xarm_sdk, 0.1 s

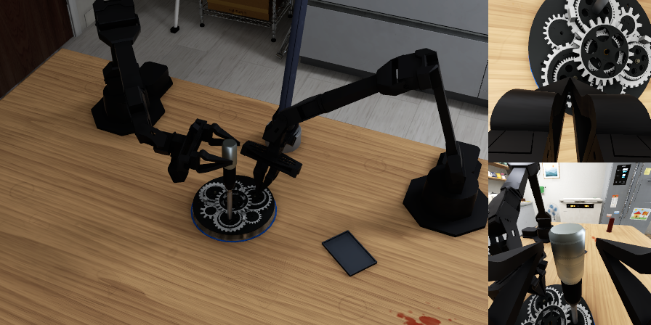R 335 5 234, -19 98 -10, 98 19 5, 66. L 245 37 48, 36 -16 -92, -3 -99 16, 0. Camera 1323 502 1231, -66 -31 -68, -41 91 -1
right.set_servo_cartesian([334.9, 4.5, 234.1, 154.8, -83.5, 126.3])
right.set_gripper_position(846)
left.set_servo_cartesian([245.0, 36.8, 47.7, 170.2, -21.3, 2.0])
left.set_gripper_position(0)

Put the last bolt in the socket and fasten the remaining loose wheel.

right.set_servo_cartesian([334.7, 3.9, 235.3, 148.4, -83.0, 126.0])
left.set_servo_cartesian([244.7, 37.3, 46.0, 170.1, -21.3, 2.0])
left.set_gripper_position(1)
